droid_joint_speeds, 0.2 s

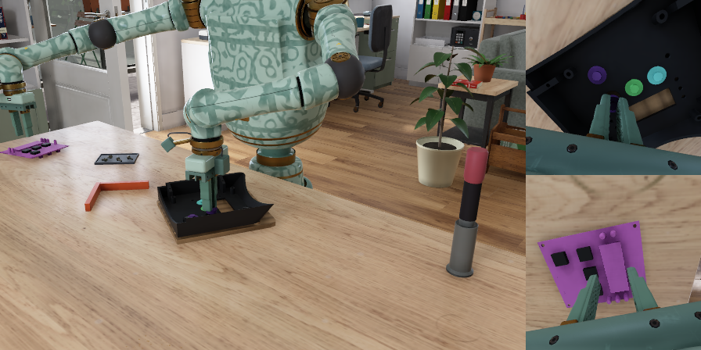R joints 79 50 -79 36 -118 94 -55, 553 -544 817, -1 8 -100, 19 -98 -8, 38. L joints 77 44 -85 90 -135 95 -52, 521 252 805, 0 0 -100, -94 -34 0, 10. Torso joints 288. Base. Camera 1223 1035 1284, -69 -62 -37, -66 75 0

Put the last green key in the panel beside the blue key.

[0.00, 0.00, 0.00, 0.00, 0.00, 0.00, 0.00, 0.65, -0.09, -0.05, 0.05, -0.07, -0.05, -0.03, -0.01, 1.00, -0.001, 0.000, 0.000, 0.00]
